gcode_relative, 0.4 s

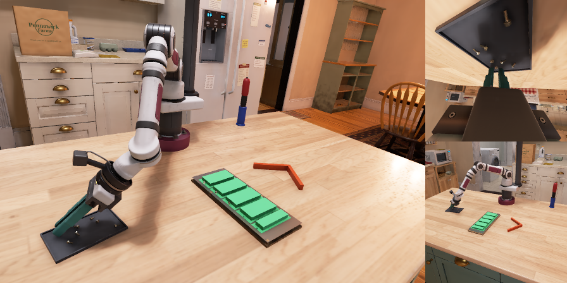R 344 -422 21, -22 -68 -70, 95 -31 0, 10. Camera 863 -447 431, -73 56 -39, 58 81 9

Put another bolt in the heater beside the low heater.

G91 G1 X0.1 Y-0.1 Z-3.7 A0.0 B0.0 C0.0 S0.0
